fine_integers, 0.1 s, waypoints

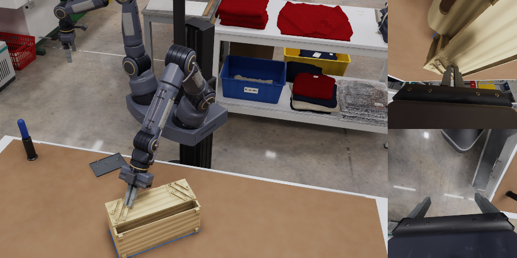R 235 -488 312, 0 0 -100, 71 71 0, 110. L 606 346 166, 54 12 -83, -22 98 0, 6. Base. Camera 1134 1082 1186, -60 -51 -62, -66 75 2
23459,-48792,31181,-12050,-28996,-30,10980,60618,34618,16639,-2841,25384,847,609,0,0,0

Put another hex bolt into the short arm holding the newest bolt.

23464,-48833,31160,-11925,-29053,-72,11000,60610,34615,16635,-2828,25452,839,1109,-3,8,-3
